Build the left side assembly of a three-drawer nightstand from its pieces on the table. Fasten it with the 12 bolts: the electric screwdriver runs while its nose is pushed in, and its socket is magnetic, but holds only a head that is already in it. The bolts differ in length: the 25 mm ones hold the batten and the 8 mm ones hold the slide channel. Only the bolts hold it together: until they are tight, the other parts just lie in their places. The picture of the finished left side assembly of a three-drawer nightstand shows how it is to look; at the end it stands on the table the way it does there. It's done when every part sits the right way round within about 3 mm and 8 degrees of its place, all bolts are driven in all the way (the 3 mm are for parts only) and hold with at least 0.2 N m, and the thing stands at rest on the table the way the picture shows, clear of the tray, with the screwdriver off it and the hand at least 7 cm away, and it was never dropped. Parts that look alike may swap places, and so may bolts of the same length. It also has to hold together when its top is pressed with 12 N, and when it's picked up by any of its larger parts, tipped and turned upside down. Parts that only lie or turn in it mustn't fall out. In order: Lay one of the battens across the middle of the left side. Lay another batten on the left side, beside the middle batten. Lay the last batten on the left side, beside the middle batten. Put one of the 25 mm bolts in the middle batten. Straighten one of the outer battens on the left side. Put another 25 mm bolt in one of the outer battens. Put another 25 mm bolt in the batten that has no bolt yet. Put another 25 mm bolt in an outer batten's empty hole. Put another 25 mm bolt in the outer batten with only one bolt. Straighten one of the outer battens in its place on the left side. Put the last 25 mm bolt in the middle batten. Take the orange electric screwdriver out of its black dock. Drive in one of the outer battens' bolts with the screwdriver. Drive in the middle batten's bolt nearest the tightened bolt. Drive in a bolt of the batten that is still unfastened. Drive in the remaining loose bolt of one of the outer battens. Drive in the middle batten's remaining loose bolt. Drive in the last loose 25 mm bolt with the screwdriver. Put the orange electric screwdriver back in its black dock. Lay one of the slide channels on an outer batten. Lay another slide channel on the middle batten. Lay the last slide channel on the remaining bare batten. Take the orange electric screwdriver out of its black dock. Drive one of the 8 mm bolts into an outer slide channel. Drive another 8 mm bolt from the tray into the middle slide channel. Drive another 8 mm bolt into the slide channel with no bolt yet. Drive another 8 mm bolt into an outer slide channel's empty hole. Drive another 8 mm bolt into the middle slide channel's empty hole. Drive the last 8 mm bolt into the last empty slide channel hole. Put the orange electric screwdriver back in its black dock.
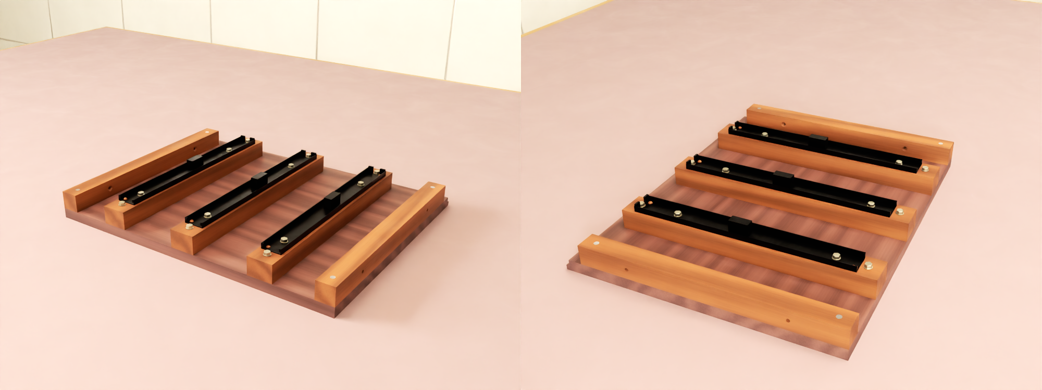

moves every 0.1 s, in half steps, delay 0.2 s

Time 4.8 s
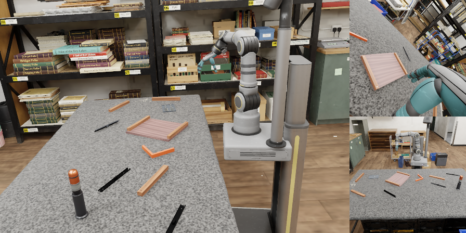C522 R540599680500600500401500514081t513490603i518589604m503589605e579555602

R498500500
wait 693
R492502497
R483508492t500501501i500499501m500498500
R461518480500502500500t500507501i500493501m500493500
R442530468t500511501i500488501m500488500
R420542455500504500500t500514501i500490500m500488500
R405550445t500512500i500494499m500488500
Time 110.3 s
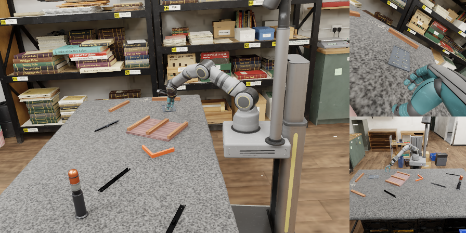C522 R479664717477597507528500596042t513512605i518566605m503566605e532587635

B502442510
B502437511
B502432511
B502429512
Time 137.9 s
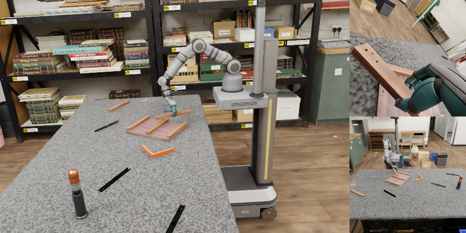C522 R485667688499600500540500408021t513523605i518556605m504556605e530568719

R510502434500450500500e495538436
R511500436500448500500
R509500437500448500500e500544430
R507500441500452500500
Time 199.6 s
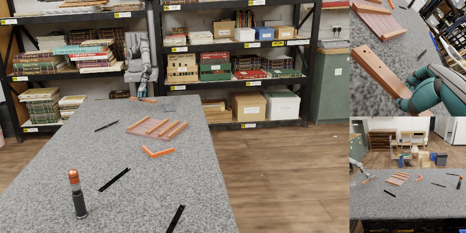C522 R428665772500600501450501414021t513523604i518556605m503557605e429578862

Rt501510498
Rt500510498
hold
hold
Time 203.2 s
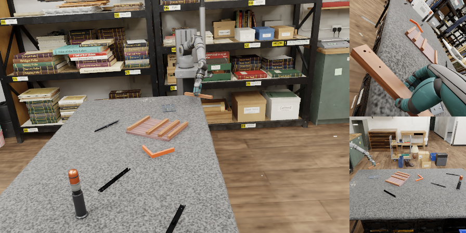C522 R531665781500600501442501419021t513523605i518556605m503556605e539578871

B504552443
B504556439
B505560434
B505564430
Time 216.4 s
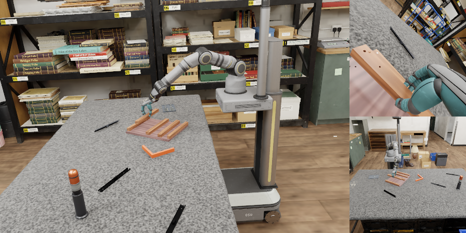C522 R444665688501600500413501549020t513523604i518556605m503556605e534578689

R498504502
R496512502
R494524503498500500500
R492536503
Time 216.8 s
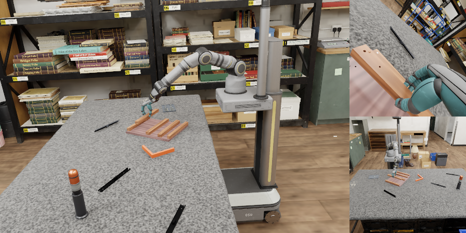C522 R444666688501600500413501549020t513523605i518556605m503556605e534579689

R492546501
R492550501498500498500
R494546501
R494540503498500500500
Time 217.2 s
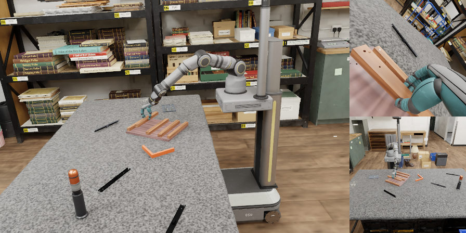C522 R443671688501600499413501549020t513523605i518556605m503556605e533582689

R498530502
R498522502
R500514500
R500510500
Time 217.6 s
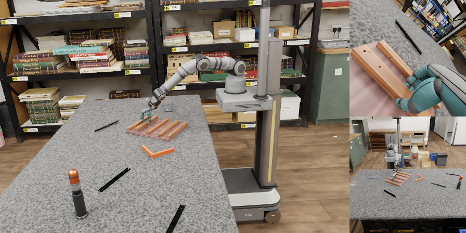C522 R442678688501600499413502549020t513523605i518556605m503556605e531588689

R500506502
hold
R500502502
hold
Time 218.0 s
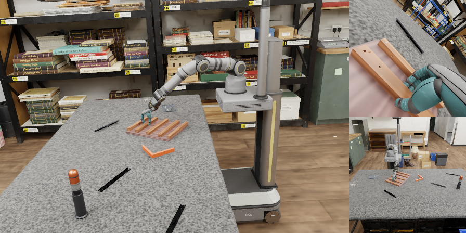C522 R442680688501600499413502549020t513523605i518556605m503556605e530590689

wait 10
Rt500505499i500497499m500498499
Rt500499500i500499500m500499500
Ri500501500m500501500
Rt500499500i500502500m500502500
Rt500498500i500502500m500503500
Rt500497500i500503500m500503500
Rt500492500i500507500m500506500
Rt500494500i500505500
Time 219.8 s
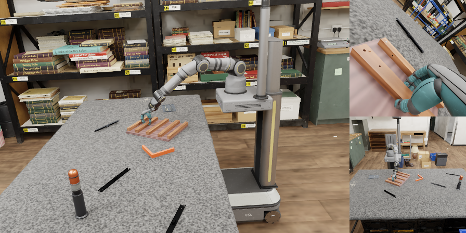C522 R442680688501600499413502549025t513521605i518558605m503558605e530590689

Ri500504500m500504500
hold
hold
hold
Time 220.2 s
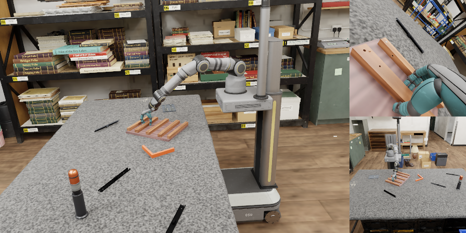C522 R442680688501600499413502549037t513514605i518564605m503564605e530590689

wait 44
R500496502
R500492502
R500480500
R500466500
R500448500
R500432500
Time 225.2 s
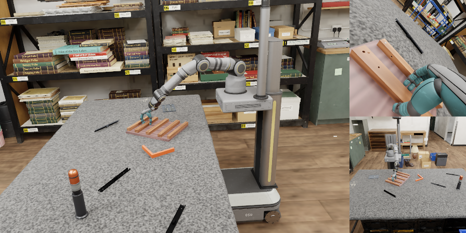C522 R442678688501600499413502549038t513514605i518565605m503565605e531589689

R502424500
R502426502
R502440502
R502456504
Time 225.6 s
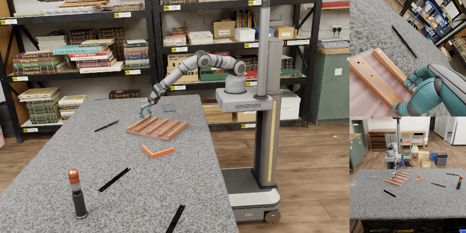C522 R442668687501600499413501549038t513514605i518565605m503565605e532583689

R500474504
hold
hold
hold
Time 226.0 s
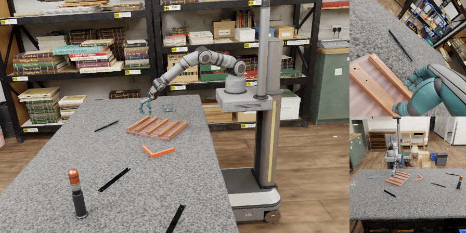C522 R442662688501600499413502549038t513514605i518565605m503565605e534578690

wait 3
Rt500499500i500501501m500499500
Rt500494501i499507502m500492497
Rt500485501i497516501m501479483
Rt500480499i496519499m502474466
Rt500482497i496516497m501483467
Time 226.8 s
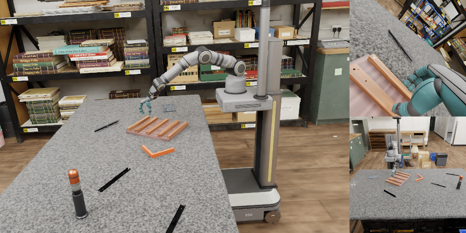C522 R442661688501600499413502549040t513512605i518567606m503562604e534577690

Rm501493479
Rm500499490
Rm500499495
Rm500500497
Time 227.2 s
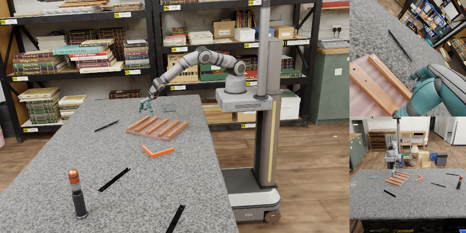C522 R442661688501600499413502549058t513492604i513588604m505537568e534577690

Rm500500498
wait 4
R502498504500502500500
R505498511500504500500
R515500524498510500500t500508501i500496501
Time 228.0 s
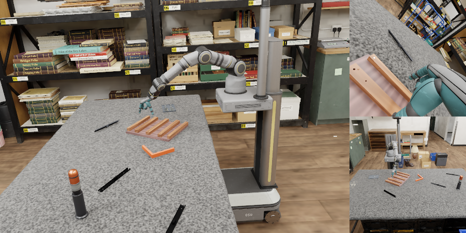C522 R442661688501600499413502549061t513490603i513589604m505537562e534577690

R528502547498516500500t500512497i500491499
R542504570498524500500t500515491i500489495
R555506592498530502500t500513487i500487488
R567510607498536502500t500510490i500489488
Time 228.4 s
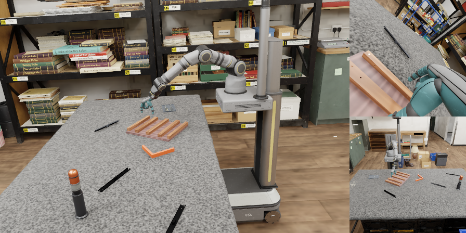C522 R445662692501600498416502554047t513499602i513581604m505537562e535576690

R572512616498538502500t500511494i500490492
R574512616496540502500t501511498i501490497
R572512616498540502500t501512500i501490500
R572512614498540502500t501509500i501488500
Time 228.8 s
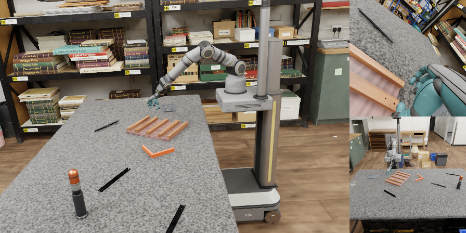C522 R455663708499600497427501568025t513514591i513566592m505537562e538570690

R570512615498540502500i501490500
R572512616498540502500i501495500
R570510617498540504500t500504500i500496500
R572510616500540504500t500496499i501497499
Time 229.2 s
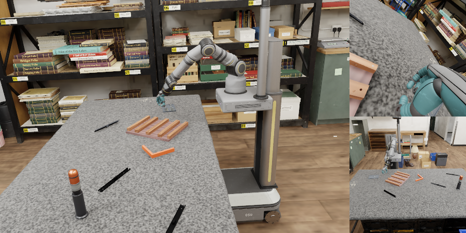C522 R466665726496600496443501582008t514525591i515553592m505536562e541567691

R572510614500540504500t500499499i501494498m500500498
R574510614500540502500t500502498i501493497m500500497
R576510614500540502500
R573510610500538502500t500504499m500500497
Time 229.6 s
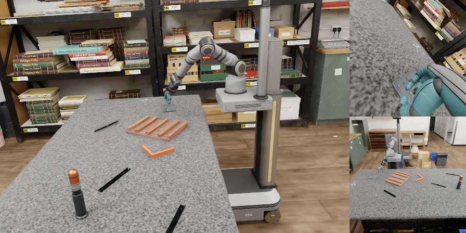C522 R477667744493600496462501593005t514524590i516548591m505536561e540566693

R564512597500534504500t500500501i499505502m500500502
R552512581500528504500t500501502m500500504
R537512558500520502500
R523510538500514500500
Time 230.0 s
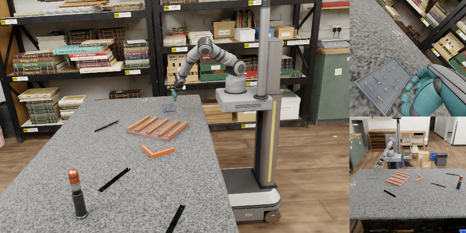C522 R488669761491600498482501598001t514528590i516547590m505536560e538566697

hold
R505502509
hold
hold
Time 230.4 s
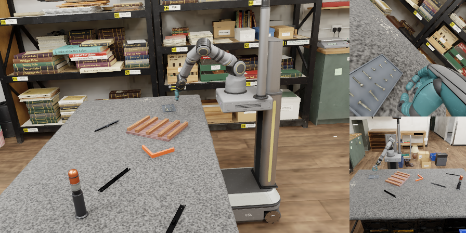C522 R492670767490599498489501599002t514529591i515550591m505536563e536567700

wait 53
R498500500
R494500501500502500500
R490498499498506500500
R478498499498514500500e494502515
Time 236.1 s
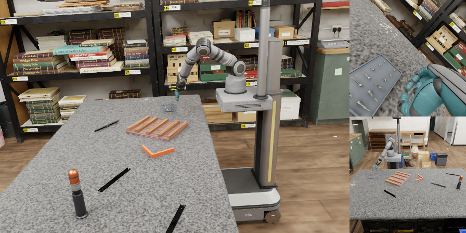C522 R492670767490600499490500599002t514529591i515550591m505536563e536567700

R466498498496524500500
R449498496496532500500
R439502495496540500500
R439512495494540501500
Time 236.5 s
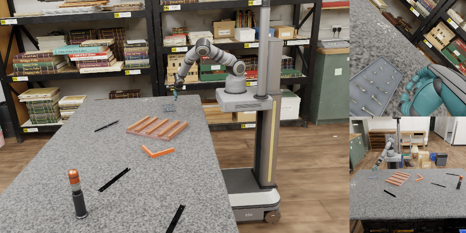C522 R488670766490599498498502600002t514529591i515550591m505536563e535568702

R443528497494538501500
R459546497496528500500
R474558499498520500500
R486558500
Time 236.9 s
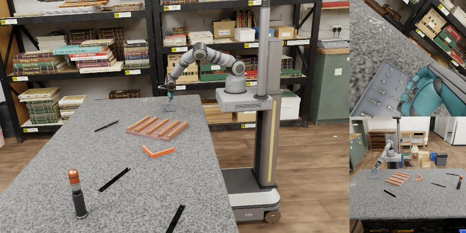C522 R479672766489599498519504598002t514529591i515550591m505536563e531574705

R494548501
R496532500
R498516500498500502500
hold
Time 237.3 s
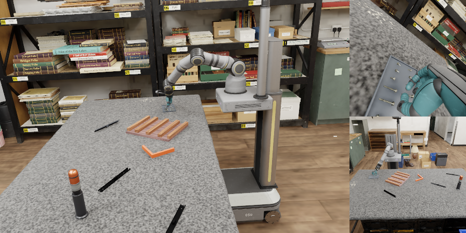C522 R477681765489599498525505597002t514529591i515550591m505536563e527583707

hold
hold
hold
hold
hold
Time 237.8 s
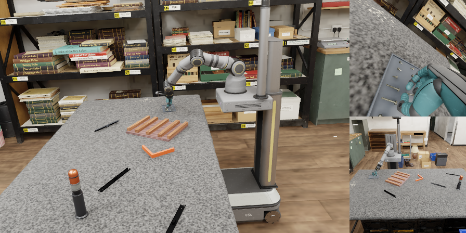C522 R476682765489599497525506597002t514529591i515550591m505536563e527584707

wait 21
R498500502
R496502502
R492502503
R488504503
R486504504
R486506504502500500500
R486506504
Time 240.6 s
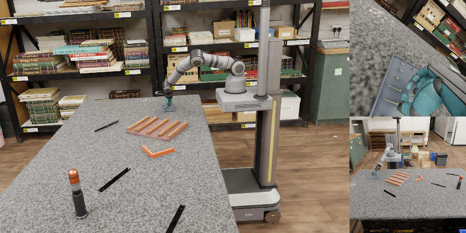C522 R475683766489599497525506597002t514529591i515550591m505536563e526585708

R486506504
R486506504500502500500
R488508503
R494510503
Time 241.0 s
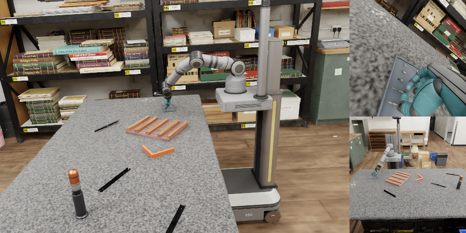C522 R473684766489599498525505597002t514529591i515550591m505536563e526587708

R496510502
R500508500
R500508500
R500506500
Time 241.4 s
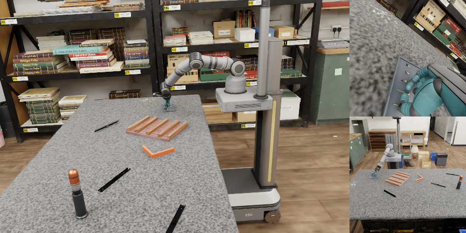C522 R472685766489599498526505596002t514529591i515550591m505536563e525589709

R500506500
R500504502
R500506502
R500500500
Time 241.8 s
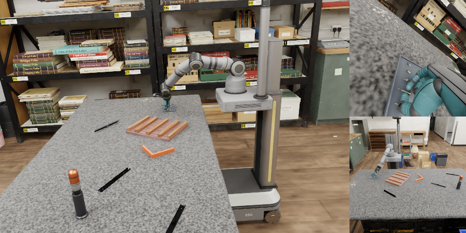C522 R472686766489599498526505596002t514529591i515550591m505536563e525590710

Ri500501501
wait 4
Ri499501501
R500500502t500505500i500496501
hold
Rt500505500i500495500
R500502500t500504500i501495500
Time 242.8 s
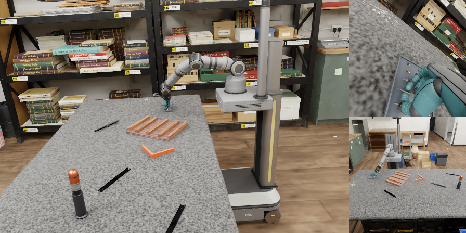C522 R472686766489599498526505596000t514531591i515549592m505536563e525590709

Rt500504500
Rt500500499i500498499m500500499
Rt501500498i500499498m500500498
Rm500500497
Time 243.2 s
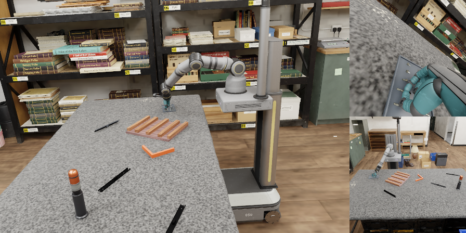C522 R472686766489599498526505596000t514534591i516545593m505536562e525590710

hold
Rt500502499i500499500m500500498
hold
Rm500500499
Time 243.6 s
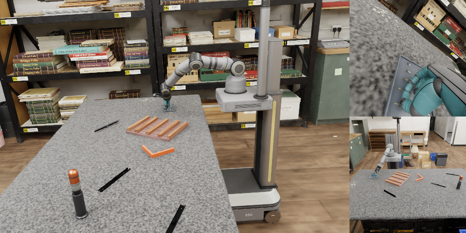C522 R472686766489599498526505596000t515533590i516545591m505536560e525590709

hold
hold
hold
hold
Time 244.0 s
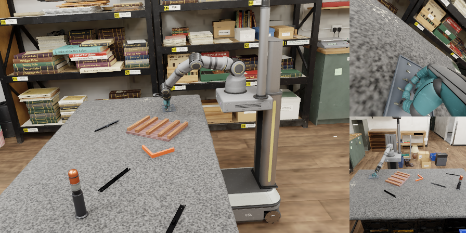C522 R472686766489599498526505596000t515533590i516545591m505536559e525590709

hold
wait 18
R500498500
R500496500
R500488500
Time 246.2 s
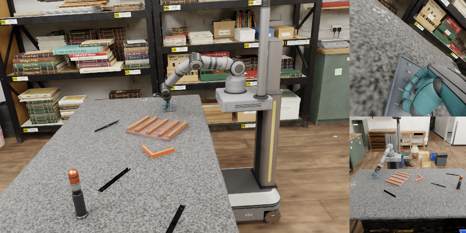C522 R472686766489599498526505596000t515534590i516545591m505536559e525590709

R500478500
R500460500
R502442500500500498500
R506430501499498494500i500498499
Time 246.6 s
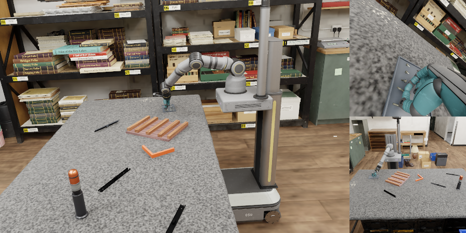C522 R472684766489599498526505596000t515534590i516545591m505536558e525589709

R514428500497496488500
R526440497495494478500
R540456493494490468500
R549474492493488459500
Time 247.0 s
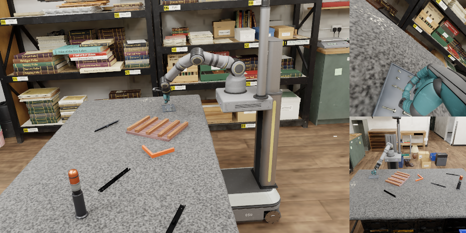C522 R473674766492600497525505597000t515534590i516545591m505536558e527582709

R556486494493486455500
R558494493492486451500
R560498493494486450500
R561500491494486448500
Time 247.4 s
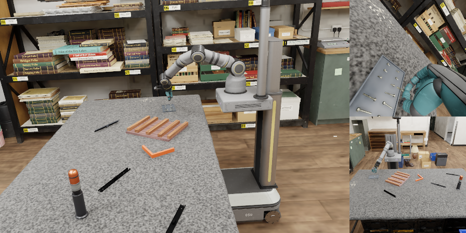C522 R481670765513599494519503598000t515534590i516545591m505536558e529578710

R563500491496484448500
R563498491496484450500t500501500
R563496491496484450500
R563498491498486450500
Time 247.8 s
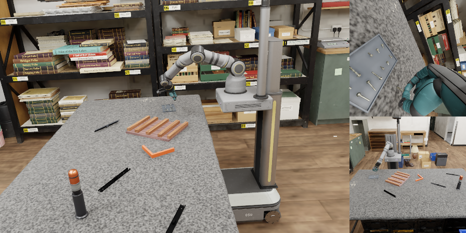C522 R491669764540591493512502599000t515534590i516544591m505536558e528579710

R561498491498484450500
R557500491501486454500t501501500
R551500492501486458500
R541500493502490468500
